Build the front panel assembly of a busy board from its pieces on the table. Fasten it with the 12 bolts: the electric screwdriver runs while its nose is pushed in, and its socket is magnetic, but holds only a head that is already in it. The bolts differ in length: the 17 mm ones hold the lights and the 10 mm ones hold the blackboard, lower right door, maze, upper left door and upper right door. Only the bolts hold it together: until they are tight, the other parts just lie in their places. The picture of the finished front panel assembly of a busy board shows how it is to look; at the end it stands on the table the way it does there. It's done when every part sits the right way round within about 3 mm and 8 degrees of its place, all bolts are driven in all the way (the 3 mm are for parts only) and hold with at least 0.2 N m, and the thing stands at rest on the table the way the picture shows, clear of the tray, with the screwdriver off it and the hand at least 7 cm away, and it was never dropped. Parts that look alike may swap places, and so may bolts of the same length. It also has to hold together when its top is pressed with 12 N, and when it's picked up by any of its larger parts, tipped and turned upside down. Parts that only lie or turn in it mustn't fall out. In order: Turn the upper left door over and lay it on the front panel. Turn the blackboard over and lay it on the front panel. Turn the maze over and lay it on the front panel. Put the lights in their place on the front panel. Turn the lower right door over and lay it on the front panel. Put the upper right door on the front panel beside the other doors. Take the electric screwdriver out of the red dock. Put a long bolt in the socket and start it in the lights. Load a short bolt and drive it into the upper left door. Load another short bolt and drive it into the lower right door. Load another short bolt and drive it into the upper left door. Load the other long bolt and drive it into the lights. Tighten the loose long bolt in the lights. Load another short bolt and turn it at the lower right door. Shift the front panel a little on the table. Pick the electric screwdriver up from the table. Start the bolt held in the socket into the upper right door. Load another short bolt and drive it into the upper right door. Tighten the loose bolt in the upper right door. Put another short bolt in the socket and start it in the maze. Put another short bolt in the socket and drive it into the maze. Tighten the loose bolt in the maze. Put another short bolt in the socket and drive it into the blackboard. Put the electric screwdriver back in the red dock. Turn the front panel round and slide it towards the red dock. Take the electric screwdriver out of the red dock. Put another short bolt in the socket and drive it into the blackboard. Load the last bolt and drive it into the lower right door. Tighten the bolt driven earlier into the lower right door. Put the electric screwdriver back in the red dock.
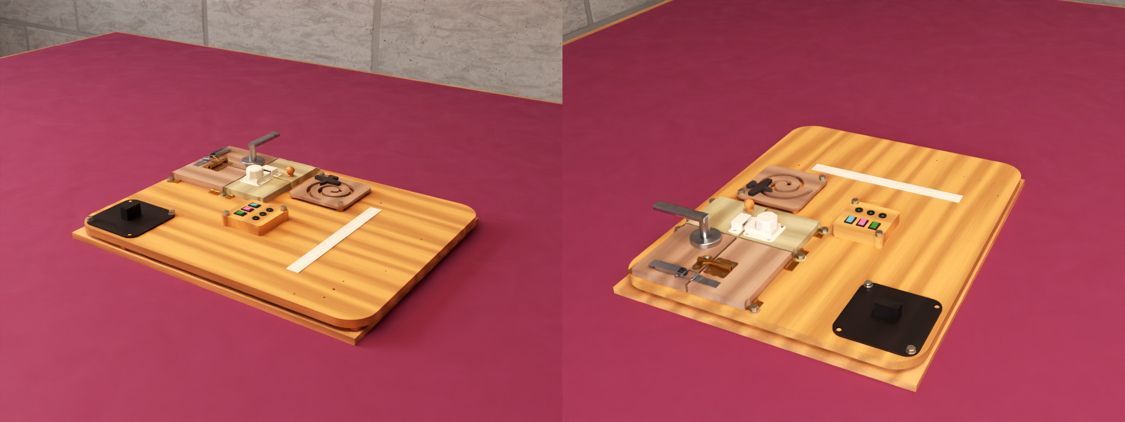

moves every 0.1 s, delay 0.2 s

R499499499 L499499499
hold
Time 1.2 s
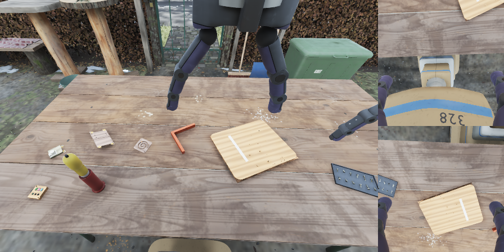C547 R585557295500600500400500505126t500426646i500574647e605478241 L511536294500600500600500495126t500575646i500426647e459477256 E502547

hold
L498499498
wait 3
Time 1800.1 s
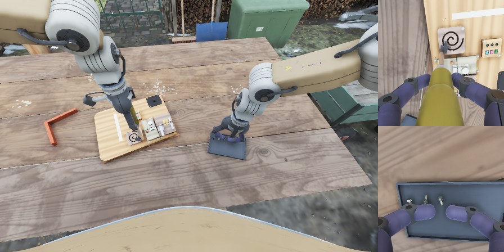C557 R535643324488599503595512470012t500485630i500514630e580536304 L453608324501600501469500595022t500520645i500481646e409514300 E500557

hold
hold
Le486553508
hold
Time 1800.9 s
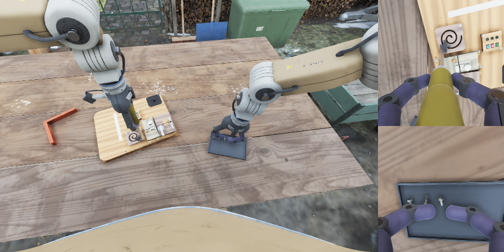C557 R535642324488599503595512470012t500485630i500514630e580536304 L454607324502600500477500597022t500520645i500481646e406526302 E500557

L501493499e502490499
hold
L500496499e502494500
hold
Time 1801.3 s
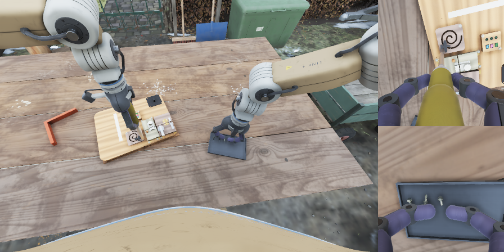C557 R535642324488599503595512470012t500485630i500514630e580536304 L453605324501600501477500597022t500520645i500481646e407523302 E500557

hold
hold
hold
hold
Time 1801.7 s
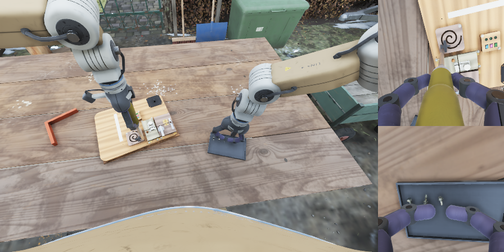C557 R535643324488599503595512470012t500485630i500514630e580536304 L453606324501600500477500597022t500520645i500481646e407523302 E500557

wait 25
L500498499
L499500499e501498500
L499501499
L500500499e502495499
L500500499
Le502495500
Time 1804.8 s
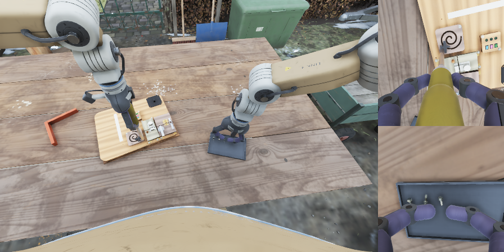C557 R535643324488599503595512470012t500485630i500514630e580536304 L453607324501600500477500597022t500520645i500481646e407522302 E500557

L500499499
L501500499e503495500
hold
L500498499e501503501
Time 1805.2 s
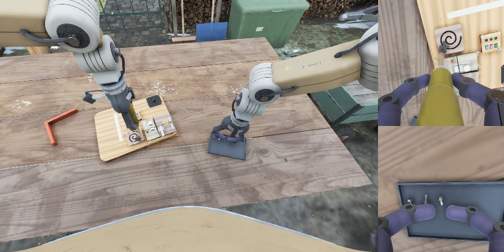C557 R535643324488599503595512470012t500485630i500514630e580536304 L453608325501600500477500597022t500520645i500481646e407520301 E500557

L500498499
hold
hold
hold
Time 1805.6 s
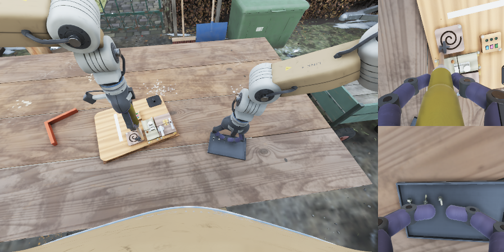C557 R535643324488599503595512470012t500485630i500514630e580536304 L453608325501600500477500597022t500520645i500481646e407520301 E500557

hold
hold
hold
hold
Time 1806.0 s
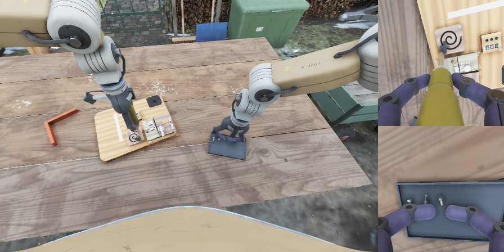C557 R535643324488599503595512470012t500485630i500514630e580536304 L453608324501600500477500597022t500520645i500481646e407520301 E500557

L500499500
hold
L499499499
L499499498
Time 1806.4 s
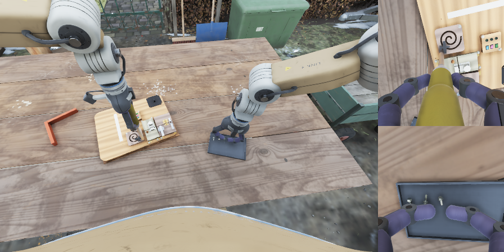C557 R535643324488599503595512470012t500485630i500514630e580536304 L453608325501600500477500597022t500520645i500481646e407520301 E500557

L499498497
L500499497
L501499497
L502499498
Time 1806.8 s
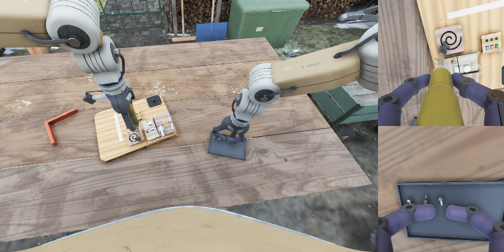C557 R535643324488599503595512470012t500485630i500514630e580536304 L453608324501600500477500597022t500520645i500481646e407520301 E500557

L502499499
L502499500
L501498500
L500498500
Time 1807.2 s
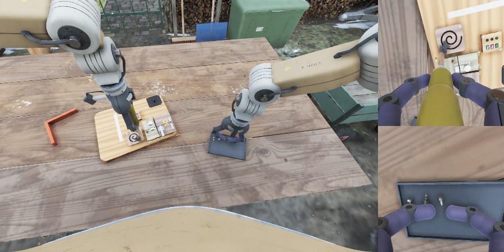C557 R535643324488599503595512470012t500485630i500514630e580536304 L453608324501600501477500597022t500520645i500481646e407520301 E500557

L499499500
hold
L500499498
L500498498501496499500
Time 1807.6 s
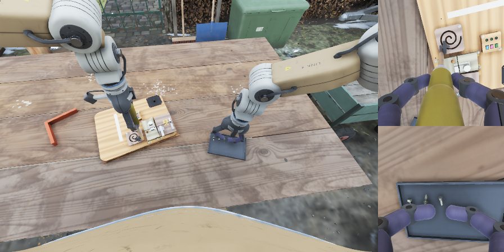C557 R535643324488599503595512470012t500485630i500514630e580536304 L453608325501600500477500597022t500520645i500481646e408520301 E500557

L500499498501488499500
L500499499500482500500
L501498499500481500500
L501497499500481500500
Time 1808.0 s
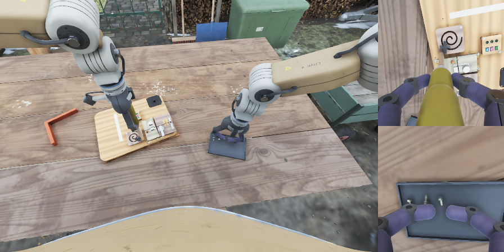C557 R535643324488599503595512470012t500485630i500514630e580536304 L453608324502600501469500595022t500520645i500481646e407521301 E500557

L500498499501481500500
L500498499501481500500
L500499499500482500500
L500500500500481500500
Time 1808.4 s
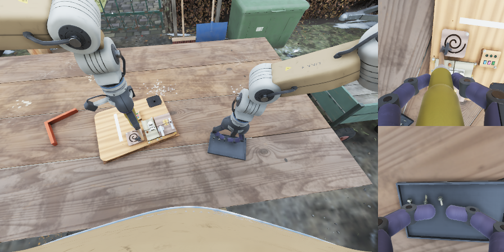C557 R535643324488599503595512470012t500485630i500514630e580536304 L453608325501600501443500582022t500520645i500481646e407522302 E500557

L500500499500481500500
L500500499500481500500
L500499499501481500500
L500499499501481500500
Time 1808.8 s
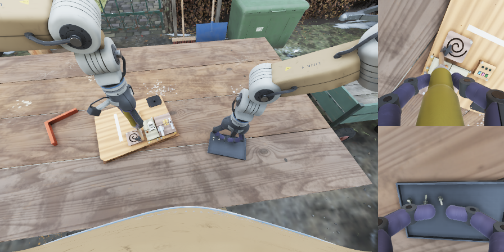C557 R535643324488599503595512470012t500485630i500514630e580536304 L453608325501600501425500566022t500520645i500481646e407523302 E500557

L500499499500481500500
L500499499500481500500
L500499499500482501500
L500498499500485501500
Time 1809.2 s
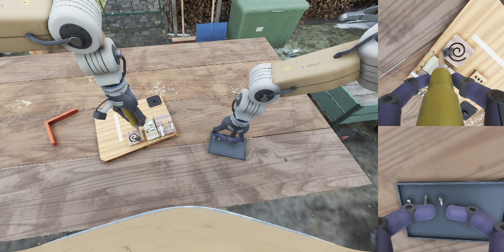C557 R535643324488599503595512470012t500485630i500514630e580536304 L453608325500600501408500539022t500520645i500481646e407525302 E500557

hold
L499499498501499500500
hold
hold
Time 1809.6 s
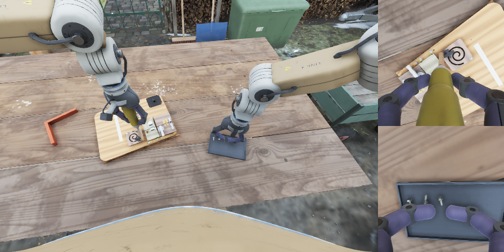C557 R535643324488599503595512470012t500485630i500514630e580536304 L453608325500600501402499519022t500520645i500481646e407526302 E500557

Le502508502
L500500499
L500503499
L500505499
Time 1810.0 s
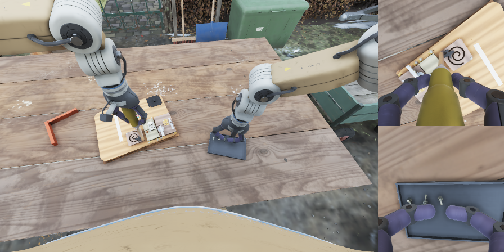C557 R535644324488599503595512470012t500485630i500514630e580537304 L453609325500600501402500520022t500520645i500481646e406528303 E500557

L500506499
L499507498t500470485
L499508498
L498509498t500469484i500543473
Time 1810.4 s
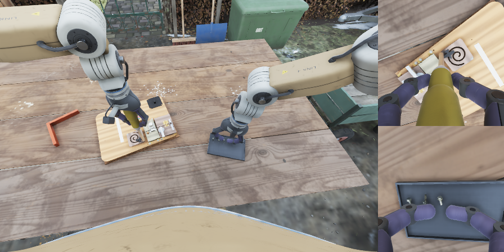C557 R535645324488599503595512470012t500485630i500514630e579538304 L453612325500600502402500520022t500520645i500481646e407531303 E500557

L498510498
hold
L498510498
hold
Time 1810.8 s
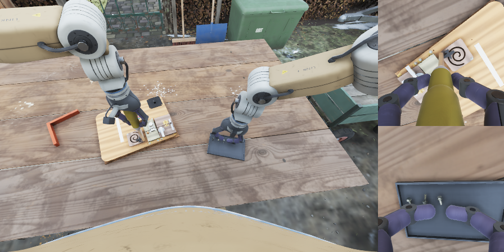C557 R535645325488599503595512470012t500485630i500514630e579539305 L452612326500600502402500520022t500519645i500481646e406531303 E500557

L498511498
hold
hold
hold
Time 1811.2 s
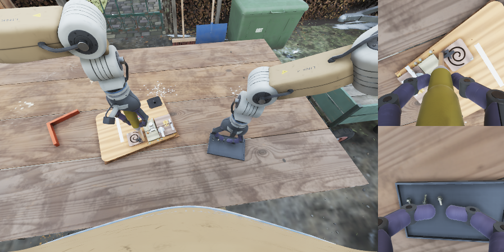C557 R535645325488599503595512470012t500485630i500514630e579539305 L452612326500600502402500520022t500519645i500481646e406531303 E500557

hold
hold
hold
L499511497
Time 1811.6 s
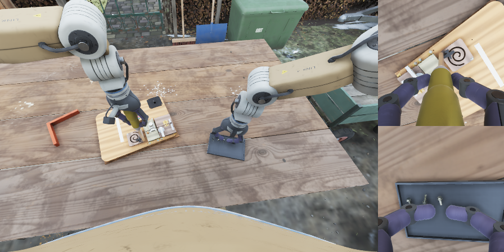C557 R535645325488599503595512470012t500485630i500514630e579539305 L452613326500600502402500520022t500519645i500481646e406531304 E500557

hold
hold
hold
hold
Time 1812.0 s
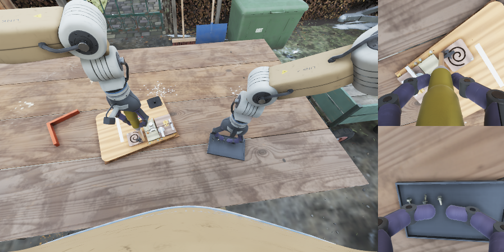C557 R535645325488599503595512470012t500485630i500514630e579539305 L453613326500600502402500519022t500519645i500481646e406532304 E500557

hold
hold
hold
hold
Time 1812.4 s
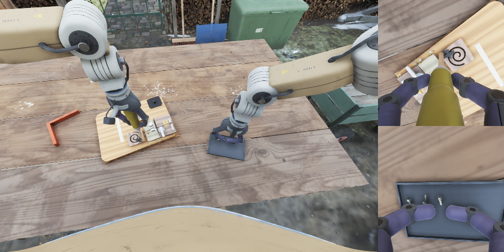C557 R535645325488599503595512470012t500485630i500514630e579539305 L453613326500600502402500520022t500519645i500481646e406532304 E500557

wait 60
L499507498
L500498499
L500494499e503491500
L500495498
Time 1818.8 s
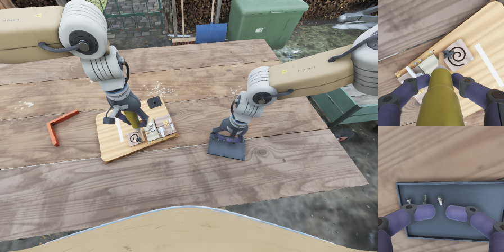C557 R535645325488599503595512470012t500485630i500514630e579538304 L453612326500600502402499520022t500519645i500481646e407531303 E500557

L500498498
hold
hold
hold
